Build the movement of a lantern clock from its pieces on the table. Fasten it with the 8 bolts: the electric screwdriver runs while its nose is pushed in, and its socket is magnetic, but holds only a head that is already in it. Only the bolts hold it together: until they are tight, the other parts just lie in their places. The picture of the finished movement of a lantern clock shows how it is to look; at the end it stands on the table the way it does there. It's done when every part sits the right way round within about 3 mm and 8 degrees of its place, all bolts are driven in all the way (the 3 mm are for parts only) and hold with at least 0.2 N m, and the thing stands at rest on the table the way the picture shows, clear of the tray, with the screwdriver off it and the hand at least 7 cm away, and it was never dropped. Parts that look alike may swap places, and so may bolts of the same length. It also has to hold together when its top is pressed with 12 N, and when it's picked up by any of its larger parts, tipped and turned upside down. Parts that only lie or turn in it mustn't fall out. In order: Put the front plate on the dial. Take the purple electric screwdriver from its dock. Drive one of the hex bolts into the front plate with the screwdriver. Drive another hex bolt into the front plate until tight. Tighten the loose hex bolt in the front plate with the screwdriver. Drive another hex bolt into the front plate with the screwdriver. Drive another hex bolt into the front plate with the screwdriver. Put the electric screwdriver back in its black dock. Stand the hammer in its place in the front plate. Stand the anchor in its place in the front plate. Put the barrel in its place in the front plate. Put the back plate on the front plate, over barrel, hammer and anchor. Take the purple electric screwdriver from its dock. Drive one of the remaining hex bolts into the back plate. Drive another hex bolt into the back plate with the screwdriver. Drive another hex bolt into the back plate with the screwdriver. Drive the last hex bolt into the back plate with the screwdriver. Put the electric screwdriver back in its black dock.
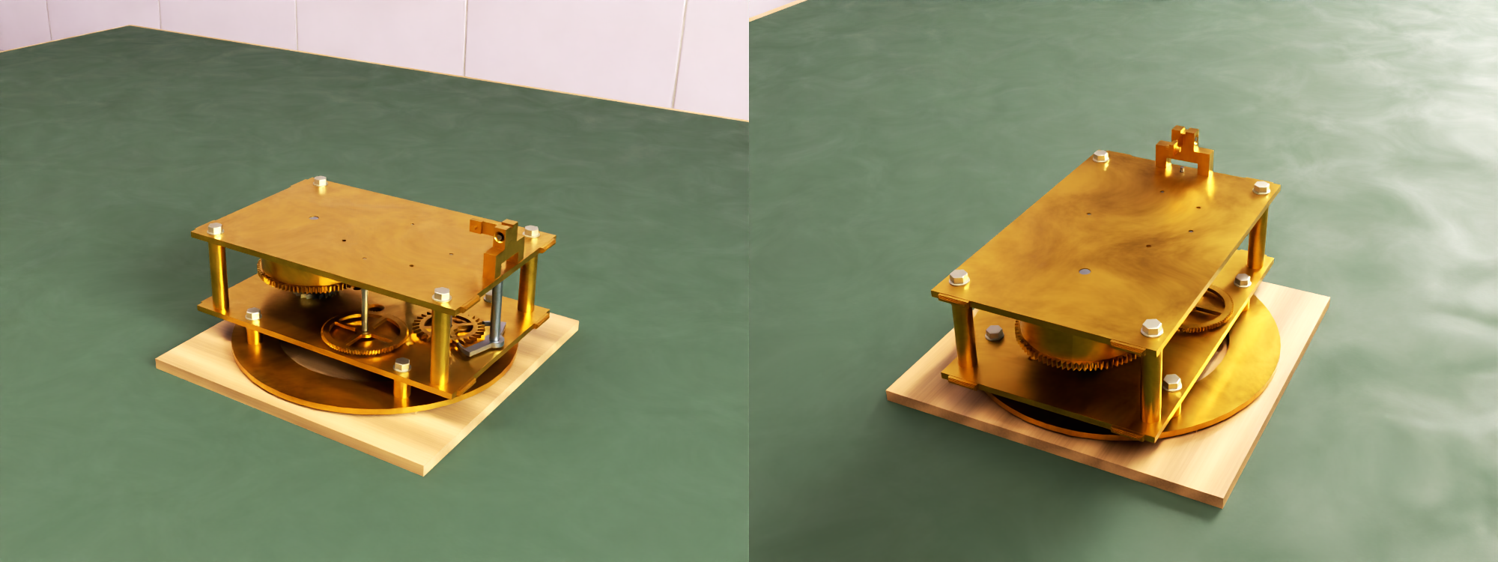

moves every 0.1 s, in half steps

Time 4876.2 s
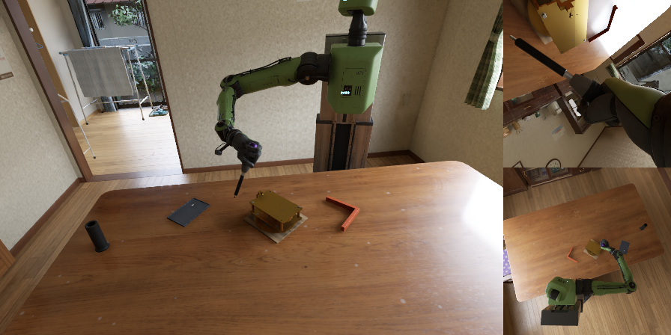C530 R494600435503483401592539496000t535563603i520537568m506536568r490533562e477571552

R547492523517476477500
R548492525517476477500
R546496527517478477500m500511491
R544498528519480477500
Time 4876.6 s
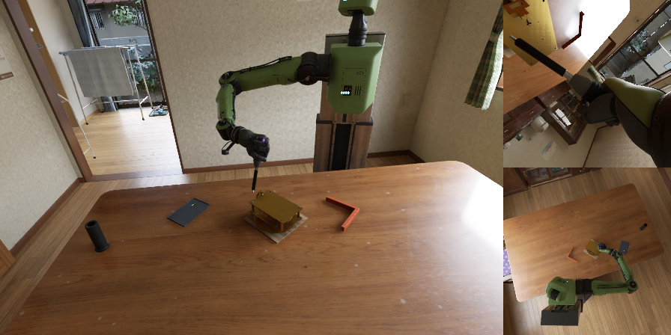C530 R504600440517493402597522515000t535563603i520537568m506536568r490533562e476567551

R542500528519480479500
R538502527518482483500
R529504524515486486500
R521504519512490489500r500511492
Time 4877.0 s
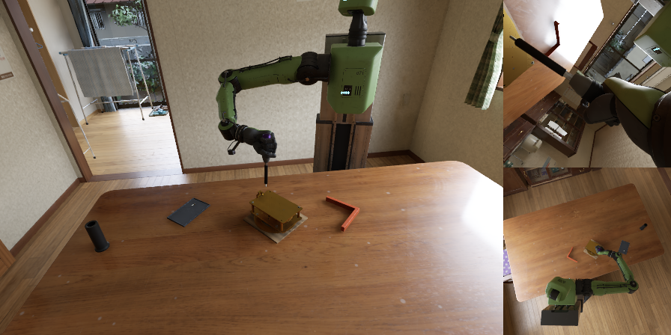C530 R511601445527501404596507527000t535563603i520537568m506536568r490533562e475565550

R516504514508494492500
R511504510505496495500
R505502505503498497500
hold
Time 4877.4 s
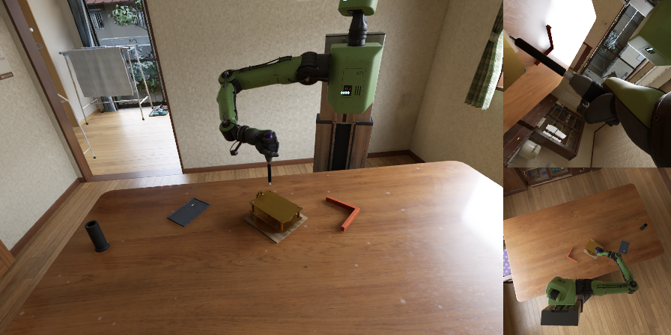C530 R513602447530503405595502530000t535563603i520537568m506536568r491533562e475565551

Rr499511491
hold
hold
hold
hold
hold
hold
Rr498511491
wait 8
Rr499511492
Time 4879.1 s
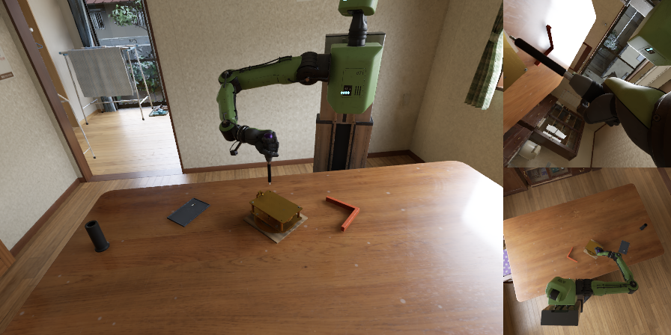C530 R513602447530503405595503530000t535563603i520537568m506536568r490533562e475565551

hold
hold
hold
hold
Rr500511491
hold
hold
hold
hold
Rm499511491
hold
Rr499511491
hold
hold
Rm500511491
hold
hold
Rr498511491
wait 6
Rr499511492
Rm500511491
hold
hold
hold
Rr500511491
hold
